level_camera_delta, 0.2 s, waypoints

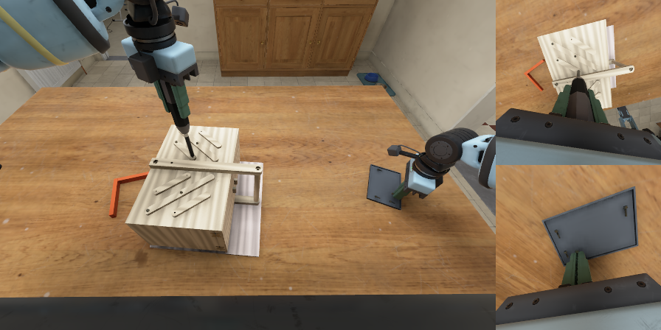R 456 545 322, 0 100 -1, 49 1 87, 2. L -142 253 347, 0 100 -1, 87 0 -50, 29. Base. Camera 571, 0 78 62, 100 0 0

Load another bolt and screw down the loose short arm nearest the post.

R501500500500499500498 L500508500500500500471 B500500500
